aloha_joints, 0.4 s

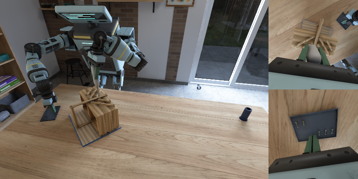R joints 114 21 -118 74 -82 63 -65, 575 -153 793, 0 0 -100, -90 -44 0, 2. L joints 102 31 -44 93 75 -115 10, 562 200 1100, 19 -16 -97, -65 -76 0, 33. Torso joints 424. Base. Camera 1211 565 1468, -82 -18 -54, -21 98 0
[1.780, 0.548, -0.764, 1.616, 1.306, -2.004, 0.175, 0.30, 1.988, 0.372, -2.055, 1.285, -1.434, 1.100, -1.135, 0.02, 0.424, 0.000, 0.000, 0.000]

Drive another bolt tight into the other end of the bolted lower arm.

[1.773, 0.552, -0.764, 1.624, 1.304, -2.000, 0.176, 0.00, 1.988, 0.372, -2.055, 1.286, -1.435, 1.100, -1.135, 0.04, 0.424, 0.000, 0.000, 0.000]
